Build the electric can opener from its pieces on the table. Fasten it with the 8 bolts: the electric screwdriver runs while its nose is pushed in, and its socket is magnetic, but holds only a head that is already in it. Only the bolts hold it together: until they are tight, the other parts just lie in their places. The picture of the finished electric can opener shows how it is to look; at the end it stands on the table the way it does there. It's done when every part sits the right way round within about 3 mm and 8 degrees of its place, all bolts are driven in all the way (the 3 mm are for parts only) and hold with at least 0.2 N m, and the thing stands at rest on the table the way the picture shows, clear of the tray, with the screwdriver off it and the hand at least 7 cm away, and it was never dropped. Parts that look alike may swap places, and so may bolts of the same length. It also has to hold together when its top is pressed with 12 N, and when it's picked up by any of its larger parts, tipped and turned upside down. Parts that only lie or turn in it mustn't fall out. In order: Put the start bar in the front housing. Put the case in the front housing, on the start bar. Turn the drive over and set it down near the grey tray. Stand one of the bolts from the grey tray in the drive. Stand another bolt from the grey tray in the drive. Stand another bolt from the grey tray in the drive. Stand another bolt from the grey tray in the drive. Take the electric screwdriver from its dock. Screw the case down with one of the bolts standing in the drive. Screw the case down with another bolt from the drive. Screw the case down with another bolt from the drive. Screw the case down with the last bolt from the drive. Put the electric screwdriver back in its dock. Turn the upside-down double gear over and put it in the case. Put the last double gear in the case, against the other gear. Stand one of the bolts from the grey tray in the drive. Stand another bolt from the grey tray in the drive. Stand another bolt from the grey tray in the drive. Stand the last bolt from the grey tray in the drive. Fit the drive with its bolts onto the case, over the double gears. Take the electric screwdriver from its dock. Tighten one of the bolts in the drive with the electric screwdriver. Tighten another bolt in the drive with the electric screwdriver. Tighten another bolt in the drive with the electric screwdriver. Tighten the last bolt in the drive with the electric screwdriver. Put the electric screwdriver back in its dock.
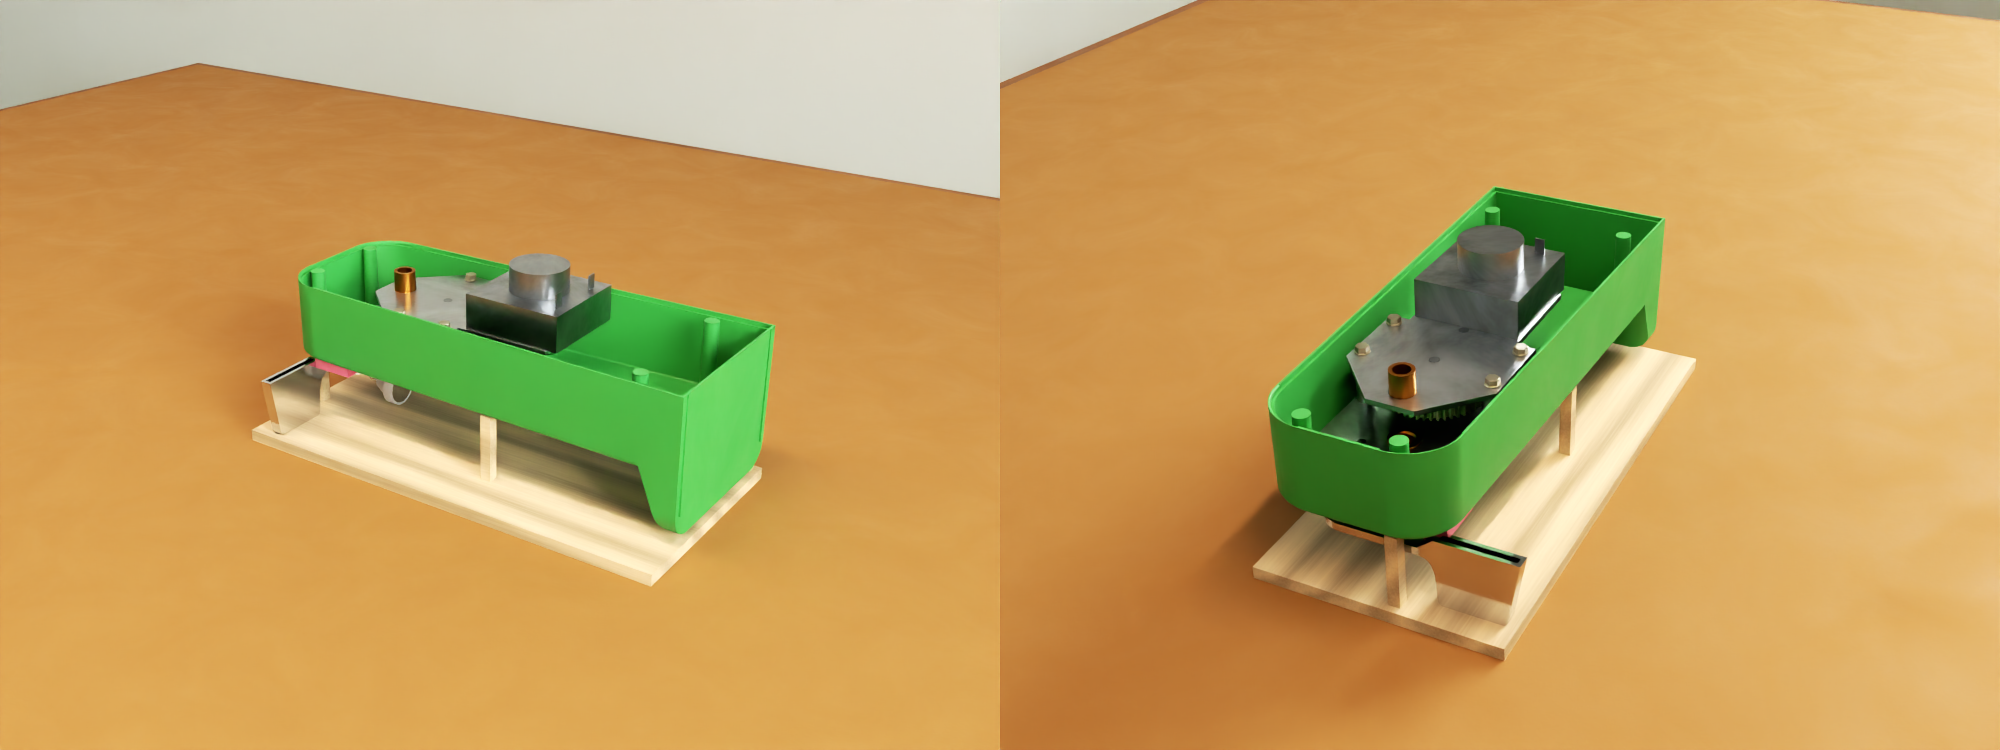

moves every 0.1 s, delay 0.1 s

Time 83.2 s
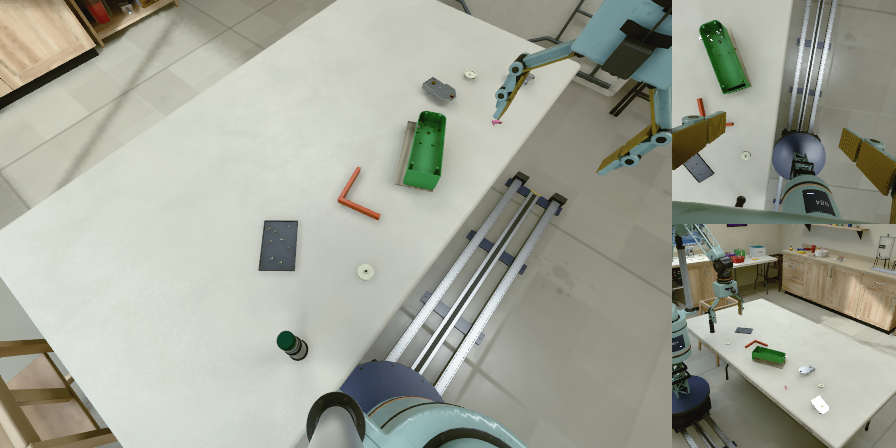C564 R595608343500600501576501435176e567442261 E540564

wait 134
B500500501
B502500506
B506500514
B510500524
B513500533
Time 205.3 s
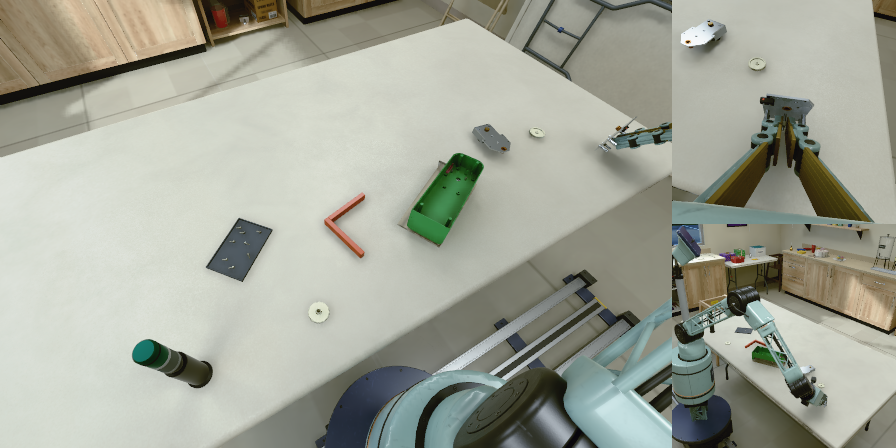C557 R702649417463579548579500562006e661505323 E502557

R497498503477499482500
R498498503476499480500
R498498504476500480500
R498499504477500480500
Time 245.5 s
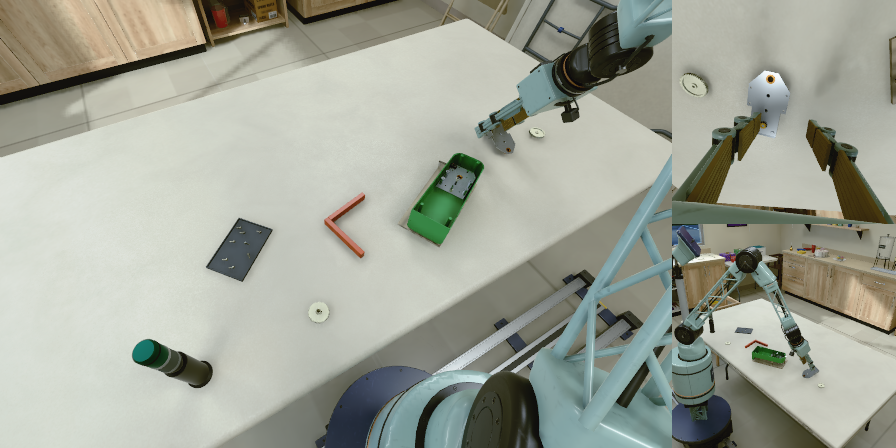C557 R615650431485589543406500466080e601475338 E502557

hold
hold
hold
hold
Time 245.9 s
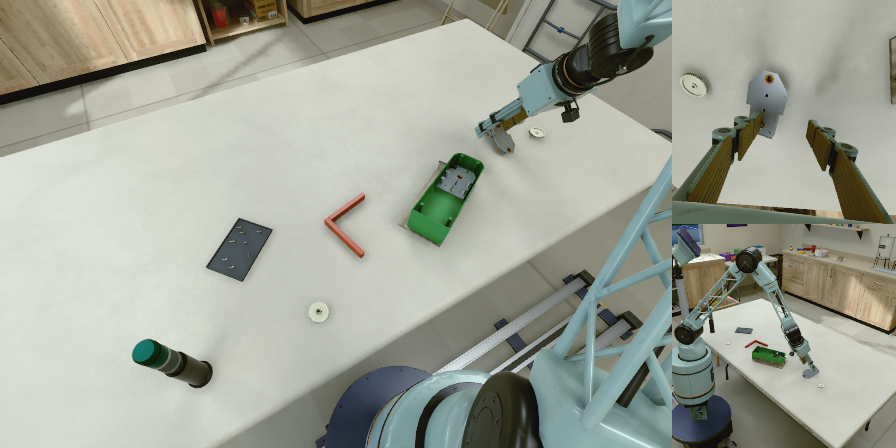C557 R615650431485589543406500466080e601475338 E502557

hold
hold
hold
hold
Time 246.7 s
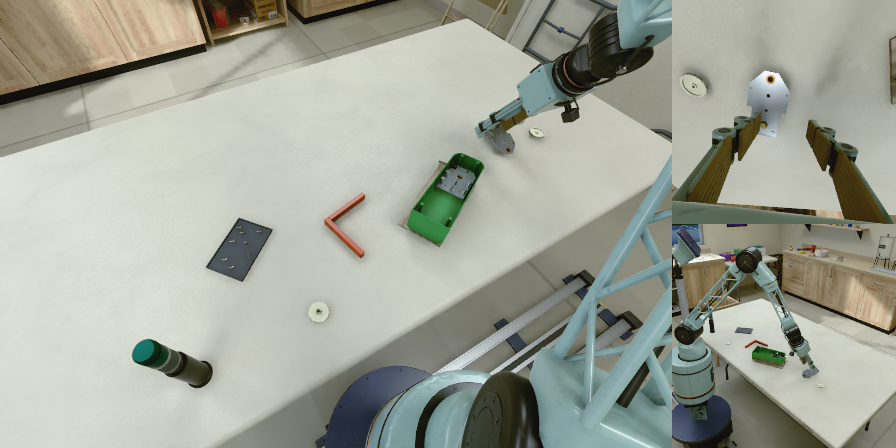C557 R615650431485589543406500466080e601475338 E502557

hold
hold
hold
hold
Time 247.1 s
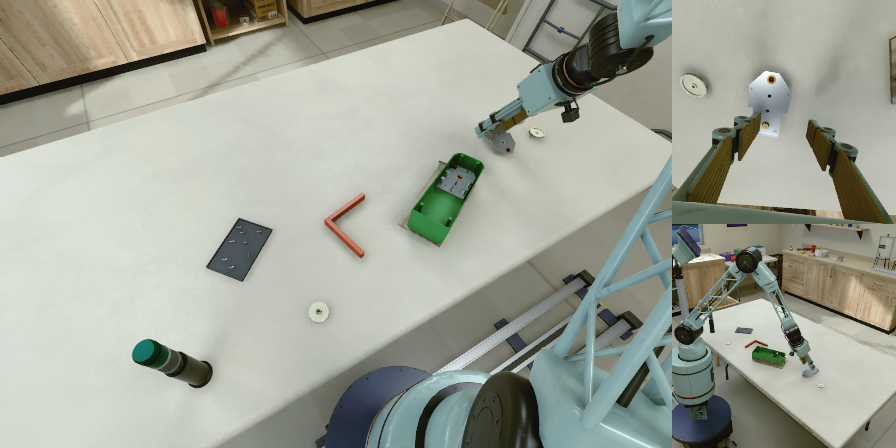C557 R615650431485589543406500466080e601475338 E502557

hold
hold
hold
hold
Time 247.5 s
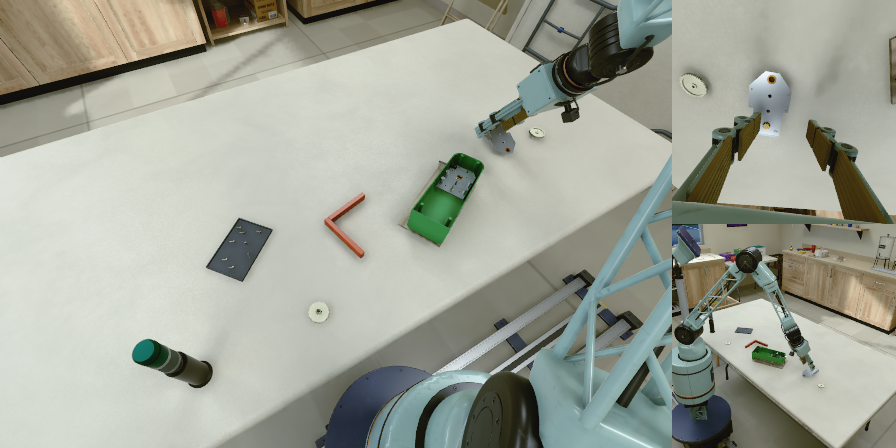C557 R615650431485589543406500466080e601475338 E502557

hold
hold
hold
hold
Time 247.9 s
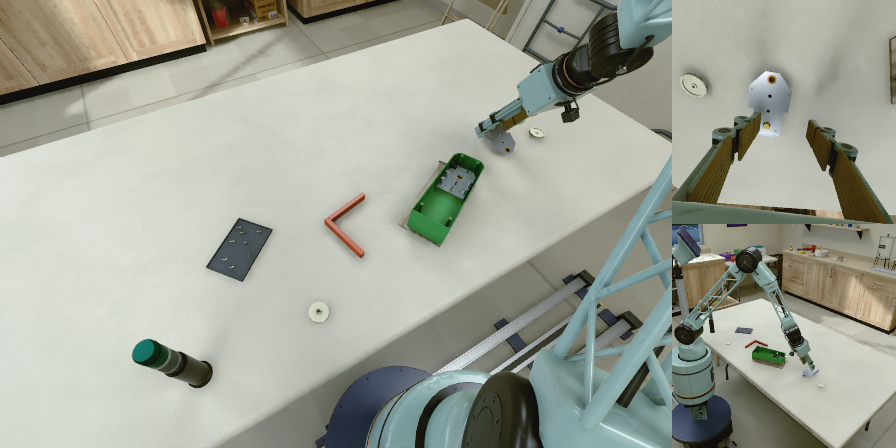C557 R615650431485589543406500466080e601475338 E502557

hold
R501496498
R502491496
R504488494502500501500
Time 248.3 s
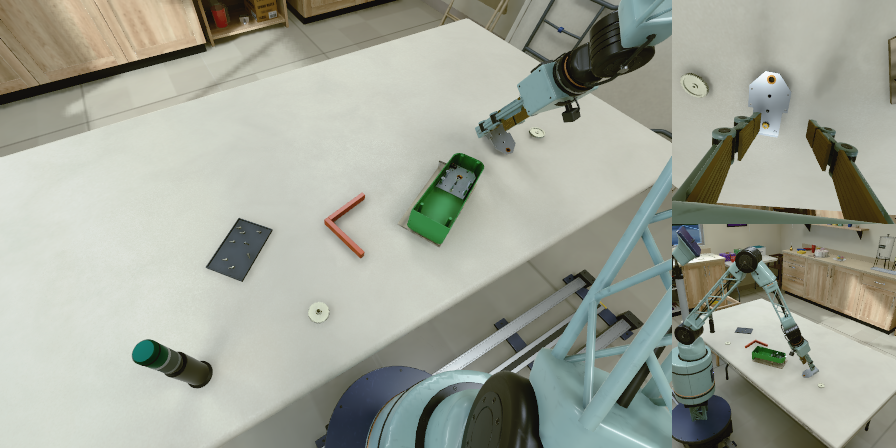C557 R616648430485589543406500466080e600474337 E502557

R505489495504500502500
R508493497507500503500
R512497498510500504500
R514503500512500505500
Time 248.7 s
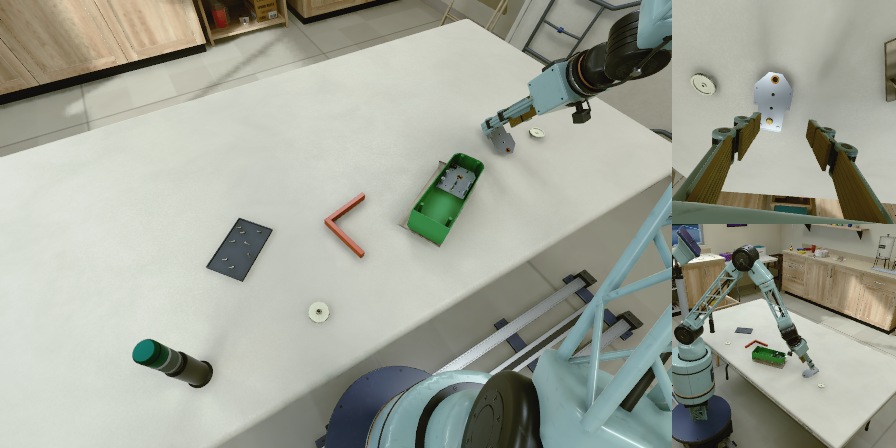C557 R619645428482585550406500466080e605472333 E502557

R514506503513500505500
R510510506511500504500
R506513509509500503500
R501512509
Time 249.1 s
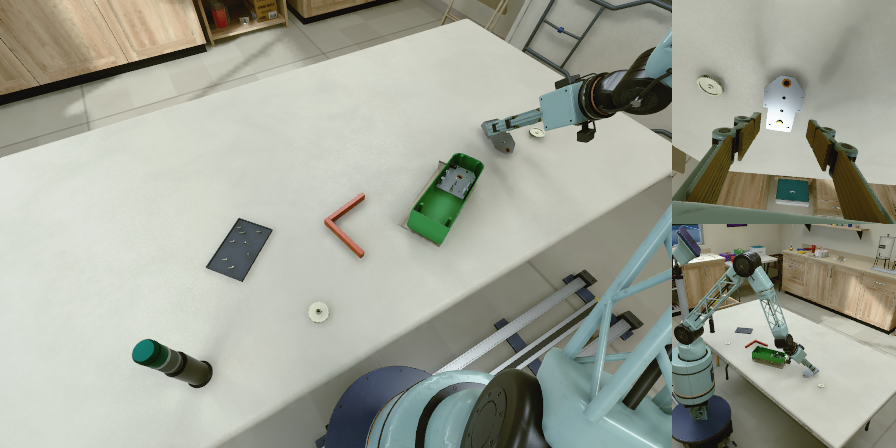C557 R623649430477575562406500466080e614479335 E502557

R499510507
R498505504501500500500
hold
hold
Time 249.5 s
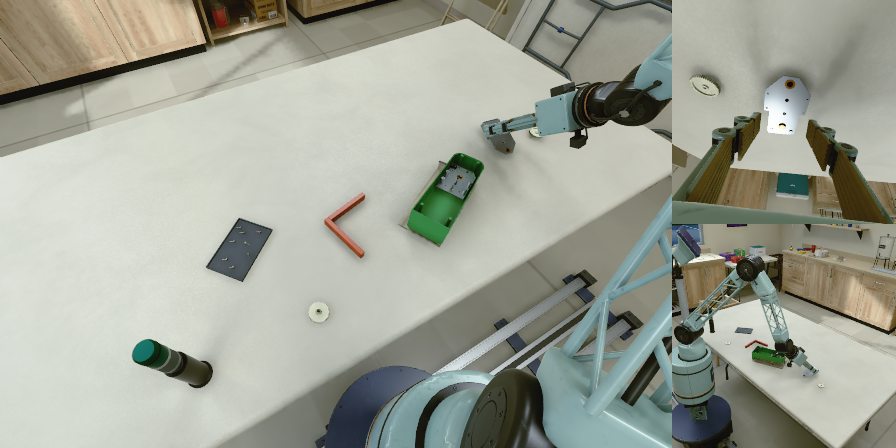C557 R622652432477574563406500466080e615481338 E502557

hold
hold
hold
hold
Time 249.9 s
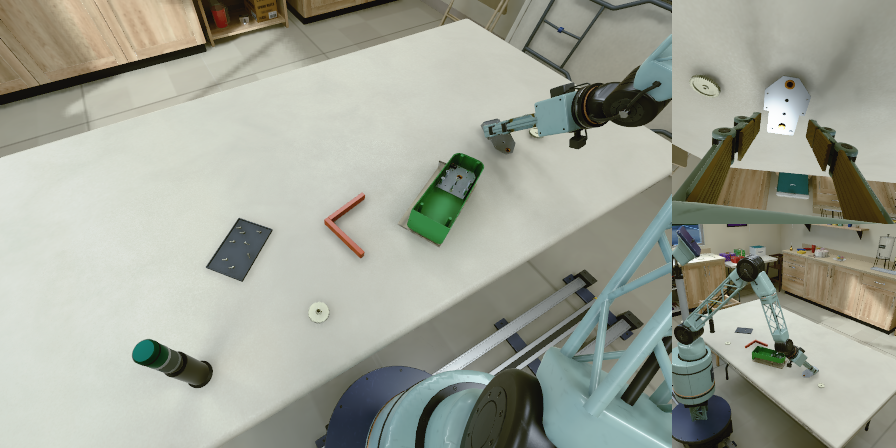C557 R622652432477574563406500466080e616481338 E502557

hold
hold
hold
hold
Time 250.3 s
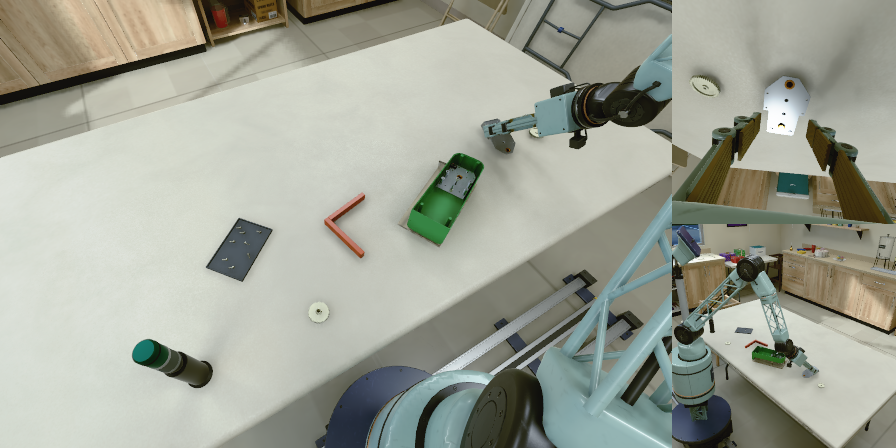C557 R622652432477574563406500466080e616481338 E502557

hold
hold
R500500501500501500500
R501501502500502500500
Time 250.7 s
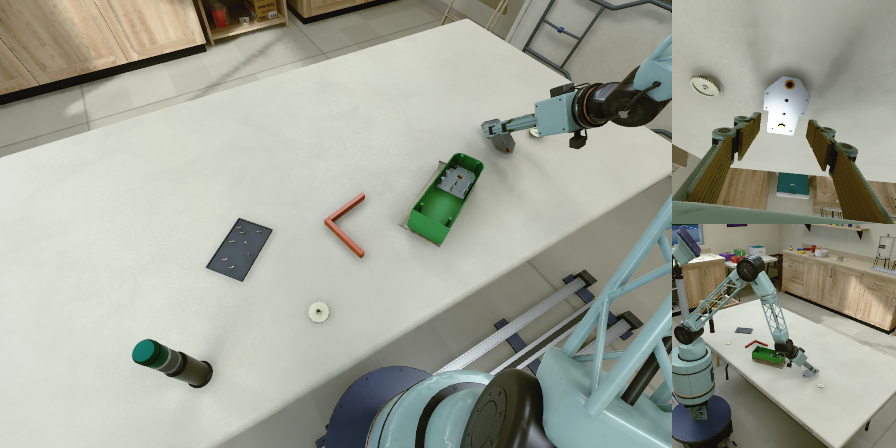C557 R623652432477574563406500466080e616481338 E502557

R500504504
R499507506
R498507507
R499504505
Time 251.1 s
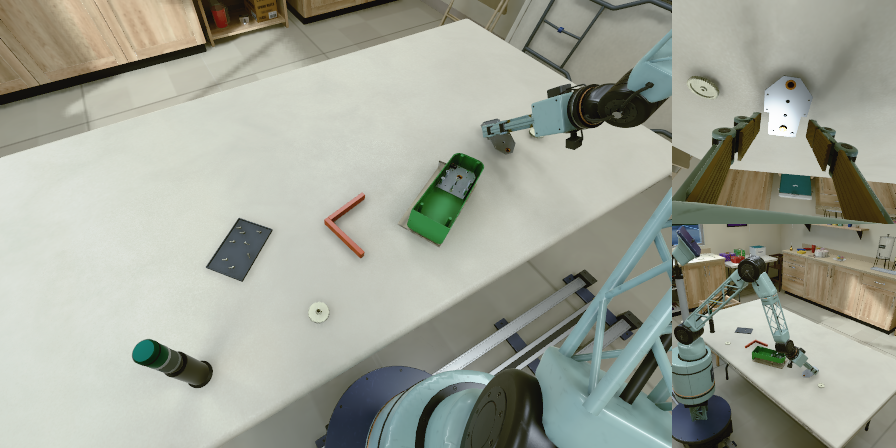C557 R622654434478574564405500467080e615483340 E502557

R499501502
hold
hold
R500500500500501500460
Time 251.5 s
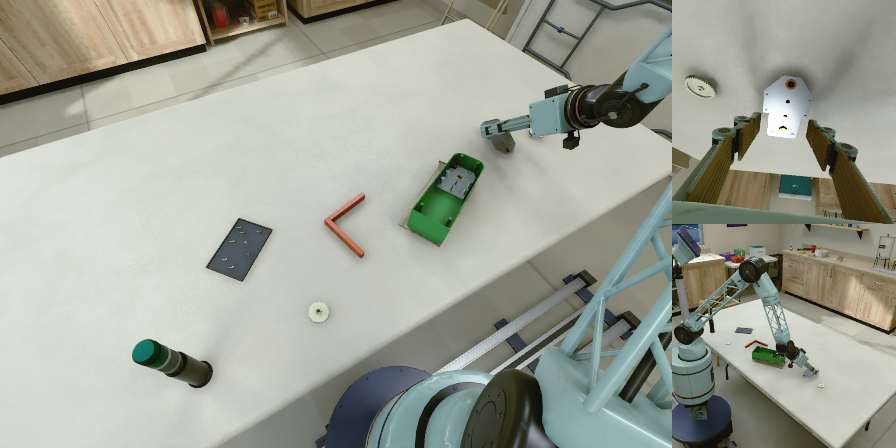C557 R622655435478574564405500467080e615484341 E502557

R500500500500501501460
R500500500500500500460
R501500500500500500460
R500499500500500500460
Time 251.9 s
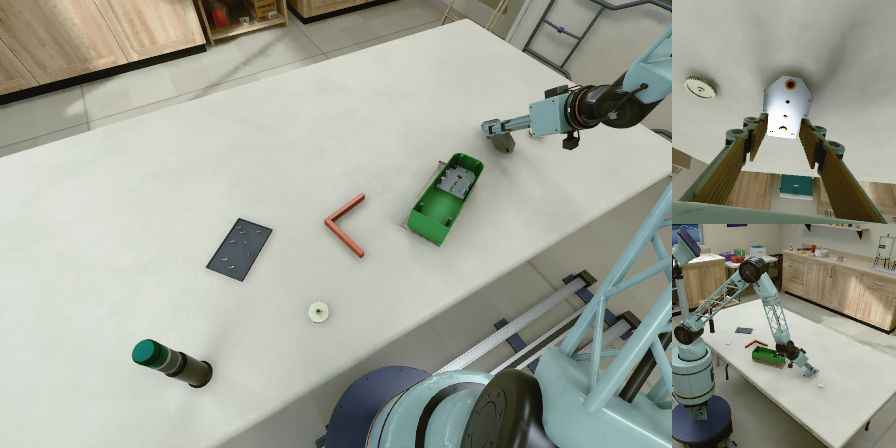C557 R622655435478574564405500468051e615484341 E502557

R500500500500500500490
R500500500500500500490
R500500500500500500490
hold
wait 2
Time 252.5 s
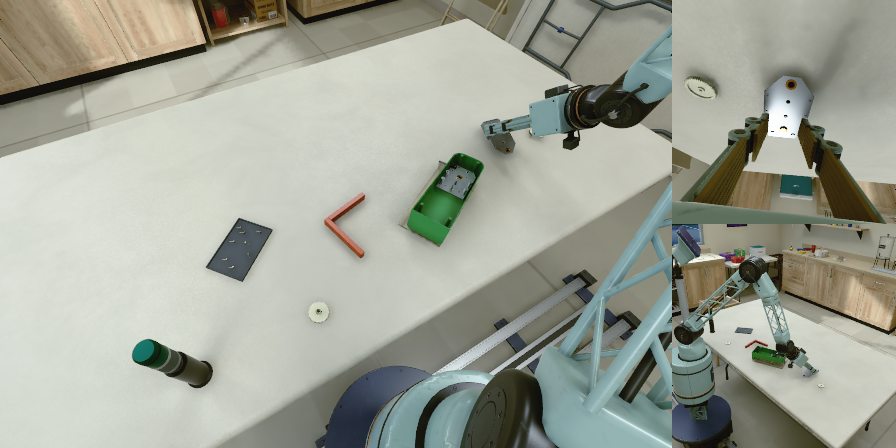C557 R622655435478574564405500468051e615484341 E502557

hold
hold
hold
hold
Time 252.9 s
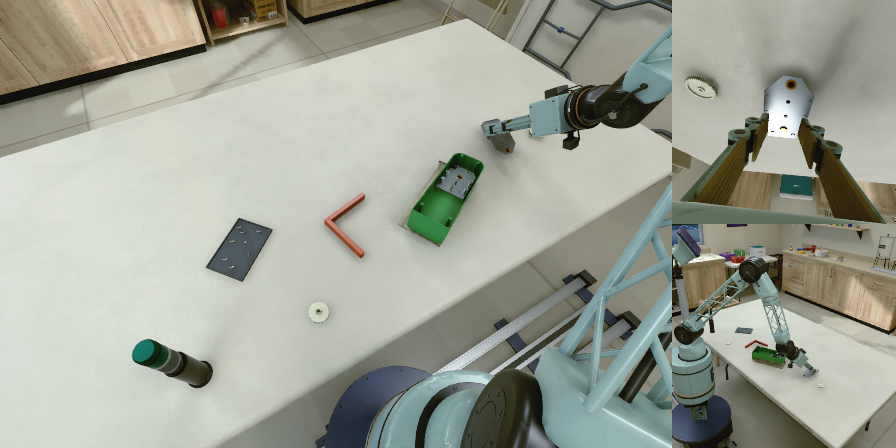C557 R622655435478574564405500468051e615484341 E502557

hold
R500500500501500500500
hold
hold
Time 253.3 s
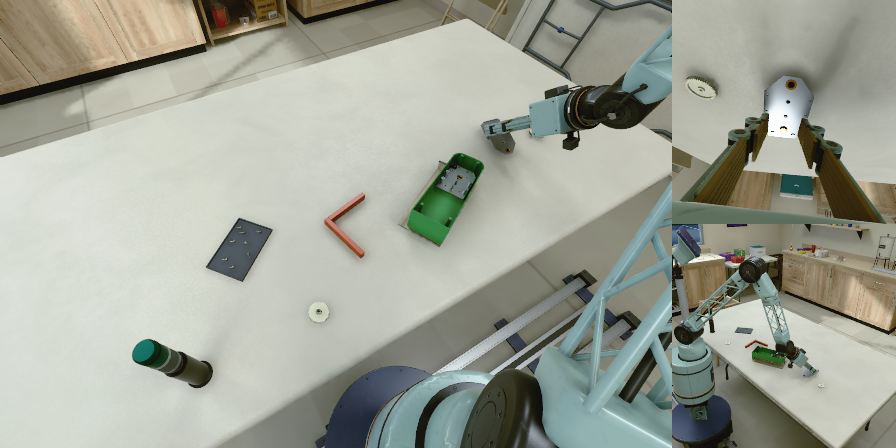C557 R622655435478574564405500468051e615484341 E502557

hold
hold
hold
hold
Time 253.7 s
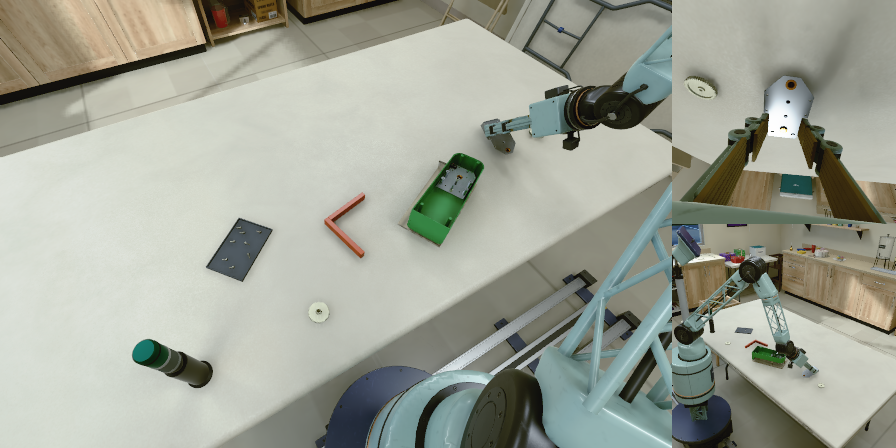C557 R622655435478574564405500468051e616484341 E502557

hold
hold
hold
hold
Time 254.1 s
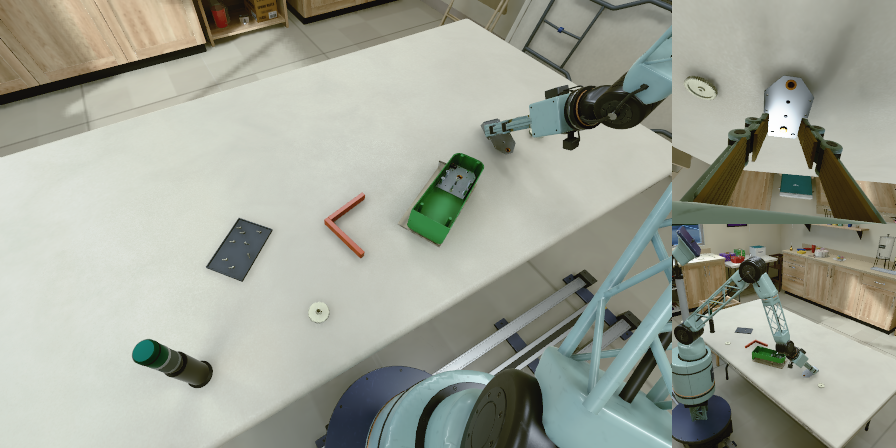C557 R622655435478574564405500468051e616484341 E502557

hold
hold
hold
hold
